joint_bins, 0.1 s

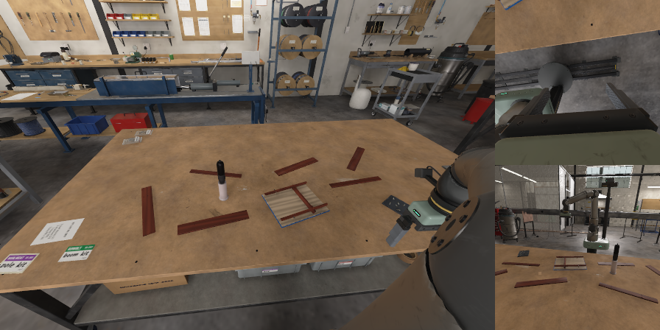R joints 38 -4 -17 117 -1 67 -52, 240 -297 1033, 1 -1 -100, -4 -100 1, 110. Torso joints 430. Base. Camera 19 142 1456, 80 -7 -60, -9 -100 0

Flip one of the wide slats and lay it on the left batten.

124 126 135 135 128 124 149 255 128 128 128 128
